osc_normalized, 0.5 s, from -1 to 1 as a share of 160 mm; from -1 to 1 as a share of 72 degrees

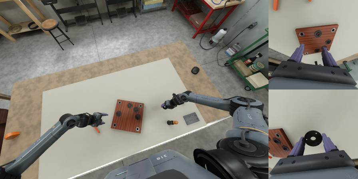R 279 -373 101, 0 25 -97, -43 -87 -22, 60. L 332 209 227, -1 -40 -92, 75 -61 26, 62. Base. Camera 213 -17 1023, 35 -11 -93, -30 -95 0

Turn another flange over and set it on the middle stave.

[0.176, 0.669, 0.259, 0.299, 0.014, -0.035, -0.19, 0.122, -0.348, 0.019, -0.493, -0.029, -0.029, -0.06, 0.000, 0.000, 0.000]
